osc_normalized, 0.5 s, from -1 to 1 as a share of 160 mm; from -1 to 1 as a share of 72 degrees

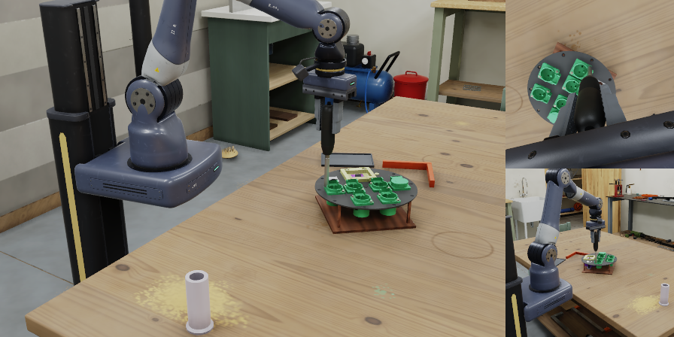R 492 33 219, 0 0 -100, -97 26 1, 31. Base. Camera 859 -1240 652, -37 85 -38, 92 39 -2

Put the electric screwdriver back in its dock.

[-0.001, -0.004, 0.104, 0.000, 0.004, 0.043, 1.00, 0.000, 0.000, 0.000]
